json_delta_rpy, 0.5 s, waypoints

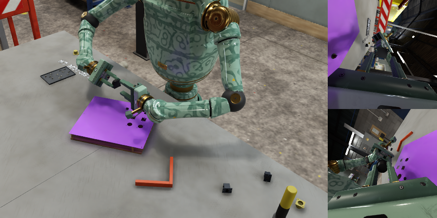R 420 -19 156, 0 100 0, 71 0 -71, 26. L 419 37 156, 0 -100 0, 0 0 100, 47. Base. Camera 1137 946 972, -57 -53 -63, -71 71 4

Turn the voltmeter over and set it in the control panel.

{"right": {"position": {"x": 0.1, "y": -0.1, "z": 0.0}, "grip": 0.00}, "left": {"position": {"x": 0.9, "y": -30.2, "z": -0.9}, "rotation": {"roll": -0.3, "pitch": 0.0, "yaw": 0.5}, "grip": 0.41}}
